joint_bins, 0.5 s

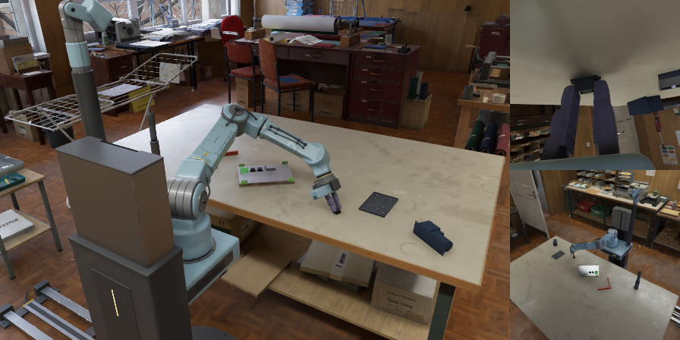R joints -18 72 -70 103 36 45 37, 502 -310 781, -20 -55 -81, 94 -34 0, 15. Torso joints 432. Base. Camera -694 -743 1543, 75 49 -44, 54 -84 -2

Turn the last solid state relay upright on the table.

128 128 128 128 128 128 128 29 128 128 128 128
